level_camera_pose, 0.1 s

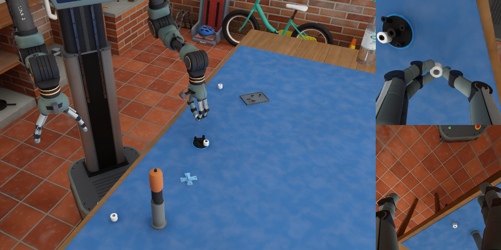R -399 740 911, 0 100 0, 88 0 47, 126, tips 0 -75 146, 12 74 147, -12 74 147. L 48 862 1180, 4 100 -7, -59 8 80, 11, tips 0 14 145, 12 -14 146, -12 -14 147. Base. Camera 924, 1 61 79, 100 -1 0
R400685478500600500588500547126t500500500i500500500m500500500 L512716545504600493441508580011t500500500i500500500m500500500 B500500500

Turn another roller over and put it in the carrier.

L511715533508599488442515580000t500489496i500507498m500509497
